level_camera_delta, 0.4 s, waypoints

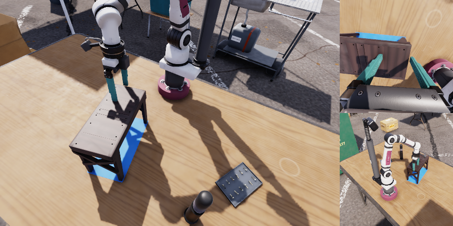R -150 421 462, -1 100 -5, 24 5 97, 80. Camera 619, 5 76 65, 100 -7 0

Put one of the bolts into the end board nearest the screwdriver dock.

R504475495497510502492
